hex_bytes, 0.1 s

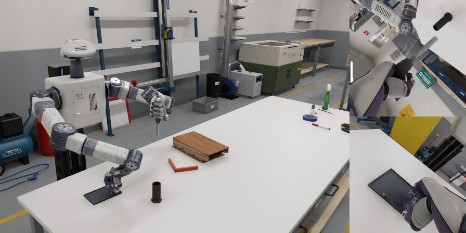R -271 798 1214, -9 99 -4, -80 -5 60, 0, tips 17 35 106, 18 58 107, 6 43 74, -10 40 66, -21 39 59. L -12 468 1362, 84 9 -53, 54 -19 82, 0, tips 35 -64 103, 20 -39 66, 5 -37 67, -9 -31 64, -22 -30 63. Base. Camera 815, 1 33 94, 100 -3 0

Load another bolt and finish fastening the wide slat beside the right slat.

80E80081B800800800FDC800800800800800800800800800800800800800800800800800800800800800FFF800800800800800800800800800800800800800800800800800800
